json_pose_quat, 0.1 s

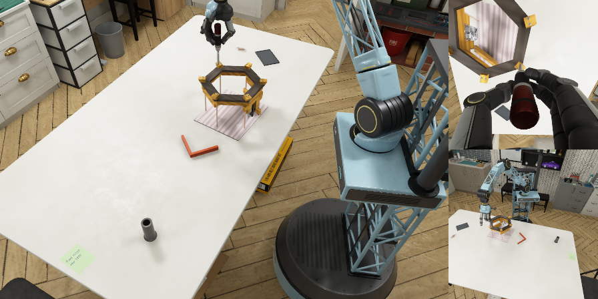R 676 -492 332, 5 -1 -100, 96 -28 5, 14, tips 0 -23 174, 30 11 175, 0 14 177, -30 95 176. Base. Camera 464 934 1154, 9 -67 -73, -99 -13 0
{"arm": {"position": [0.676, -0.492, 0.332], "rotation": [0.019, 0.800, 0.600, 0.017], "gripper": 0.014, "thumb": [0.000, -0.023, 0.174], "index": [0.030, 0.011, 0.175], "middle": [0.000, 0.014, 0.177], "ring": [-0.030, 0.095, 0.176]}, "base": [0.000, 0.000, 0.000]}

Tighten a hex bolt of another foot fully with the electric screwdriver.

{"arm": {"position": [0.678, -0.488, 0.343], "rotation": [0.020, 0.800, 0.600, 0.016], "gripper": 0.001, "thumb": [0.000, -0.004, 0.165], "index": [0.030, -0.003, 0.169], "middle": [0.000, -0.003, 0.170]}}
